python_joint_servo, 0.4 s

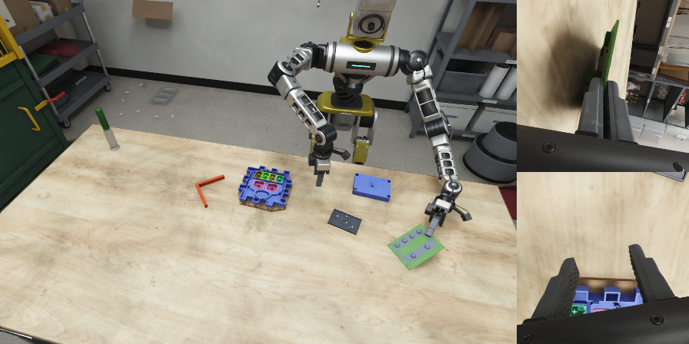R joints 101 21 -121 73 -72 67 -54, 536 -129 126, 2 1 -100, 98 17 2, 51. L joints 37 28 -27 47 -64 29 -4, 676 282 50, 84 -45 -29, 18 -26 95, 3. Torso joints 400. Base. Camera 1384 -214 983, -69 -12 -71, -17 99 0
right.servo_j([1.760, 0.359, -2.111, 1.273, -1.249, 1.162, -0.941])
right.gripper.move(0.051)
left.servo_j([0.638, 0.492, -0.466, 0.819, -1.109, 0.511, -0.075])
left.gripper.move(0.003)
torso.move(0.400)
base.move(0.000, 0.000, 0.000)

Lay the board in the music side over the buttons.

right.servo_j([1.862, 0.406, -2.139, 1.538, -1.378, 1.011, -0.608])
right.gripper.move(0.052)
left.servo_j([0.652, 0.596, -0.577, 0.975, -1.165, 0.460, 0.161])
left.gripper.move(0.000)
